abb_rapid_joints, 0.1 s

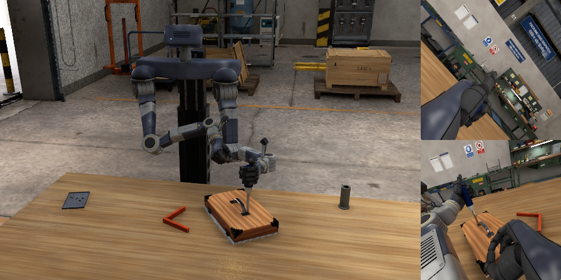R joints -33 41 -60 86 -21 -80 129, 370 288 166, 27 74 -62, 95 -31 5, 0, tips 18 39 105, 20 50 107, 7 45 62, -10 43 56, -22 42 51. L joints 25 32 14 67 87 -59 2, 644 334 256, 51 -85 8, -84 -52 -13, 0, tips 64 -96 79, 21 -40 77, 5 -38 76, -11 -36 75, -29 -47 76. Torso joints 553. Base. Camera 2122 531 946, -92 -18 -35, -19 98 -1
T_ROB_R: MoveAbsJ [-33.1,41.0,-59.8,85.9,-21.4,-80.3,128.9], vmax, fine, tool0;
T_ROB_R: g_MoveTo 0.0;
T_ROB_R: Set_thumb [17.5,39.5,105.5];
T_ROB_R: Set_index [19.7,49.8,106.6];
T_ROB_R: Set_middle [6.6,45.0,62.4];
T_ROB_R: Set_ring [-9.8,42.8,55.6];
T_ROB_R: Set_little [-21.7,41.5,51.0];
T_ROB_L: MoveAbsJ [25.4,32.2,13.6,66.9,87.4,-59.1,1.7], vmax, fine, tool0;
T_ROB_L: g_MoveTo 0.0;
T_ROB_L: Set_thumb [64.5,-95.6,79.4];
T_ROB_L: Set_index [21.4,-40.4,76.6];
T_ROB_L: Set_middle [4.9,-37.9,75.8];
T_ROB_L: Set_ring [-11.0,-36.1,74.6];
T_ROB_L: Set_little [-28.8,-46.6,76.2];
Set_torso [553.1];
Set_base [0.0,0.0,0.0];

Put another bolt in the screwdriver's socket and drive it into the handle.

T_ROB_R: Set_thumb [18.4,43.3,103.5];
T_ROB_R: Set_index [20.1,47.6,105.3];
T_ROB_R: Set_middle [6.5,45.1,62.8];
T_ROB_R: Set_ring [-9.9,43.0,55.3];
T_ROB_R: Set_little [-21.3,41.5,51.0];
T_ROB_L: MoveAbsJ [25.1,31.8,13.5,67.9,86.8,-58.0,2.2], vmax, fine, tool0;
T_ROB_L: Set_thumb [64.3,-95.8,79.4];
T_ROB_L: Set_index [21.5,-41.8,71.6];
T_ROB_L: Set_middle [5.0,-40.2,69.7];
T_ROB_L: Set_ring [-11.9,-38.5,69.3];
T_ROB_L: Set_little [-28.8,-46.0,74.3];
